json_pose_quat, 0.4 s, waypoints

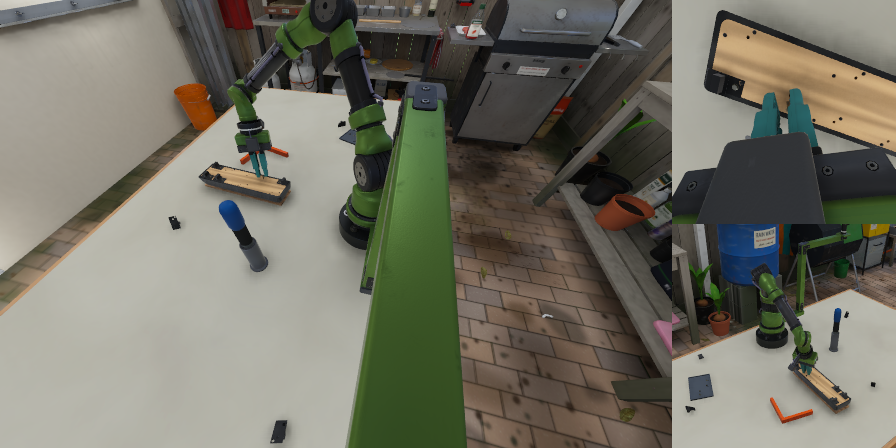R 364 -88 72, -13 29 -95, 91 41 0, 13. Camera -3 427 540, 14 -60 -78, -97 -23 0
{"arm": {"position": [0.364, -0.088, 0.072], "rotation": [0.137, -0.537, -0.828, -0.087], "gripper": 0.013}}

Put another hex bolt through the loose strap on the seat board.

{"arm": {"position": [0.365, -0.088, 0.060], "rotation": [0.146, -0.536, -0.826, -0.093], "gripper": 0.012}}
